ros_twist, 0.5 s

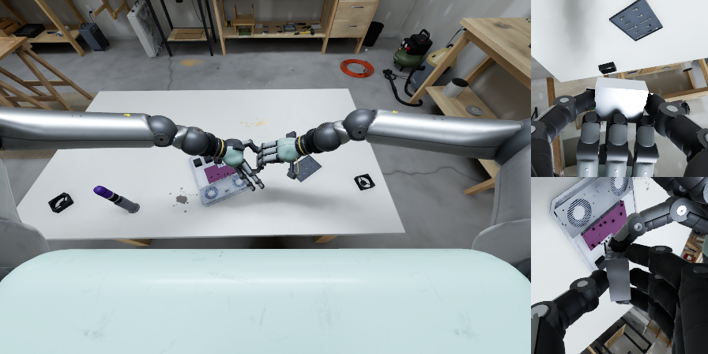R 487 2 252, 17 73 -67, -19 69 70, 14, tips 0 -17 145, 23 15 147, 0 15 147, -23 15 146. L 488 24 244, 19 -73 -65, 97 3 25, 40, tips 0 31 145, 23 -100 131, 0 -27 146, -23 -100 132. Base. Head 0 60. Camera 122 0 765, 50 0 -87, 0 -100 0

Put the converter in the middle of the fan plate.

right_twist: {linear: {x: 0.000, y: 0.000, z: 0.000}, angular: {x: 0.00, y: 0.00, z: 0.00}}
right_gripper: {position: 0.000}
right_thumb: {thumb_x: 0.000, thumb_y: 0.000, thumb_z: 0.000}
right_index: {index_x: 0.000, index_y: 0.000, index_z: 0.000}
right_middle: {middle_x: 0.000, middle_y: 0.000, middle_z: 0.000}
right_ring: {ring_x: 0.000, ring_y: 0.000, ring_z: 0.000}
left_twist: {linear: {x: 0.000, y: 0.000, z: 0.000}, angular: {x: 0.00, y: 0.00, z: 0.00}}
left_gripper: {position: 0.022}
left_thumb: {thumb_x: 0.000, thumb_y: -0.012, thumb_z: -0.002}
left_index: {index_x: 0.000, index_y: 0.018, index_z: 0.014}
left_middle: {middle_x: 0.000, middle_y: 0.011, middle_z: -0.003}
left_ring: {ring_x: 0.000, ring_y: 0.017, ring_z: 0.013}
cmd_vel: {linear: {x: 0.000, y: 0.000}, angular: {z: 0.000}}
head: {pan: 0.00, tilt: 0.00}
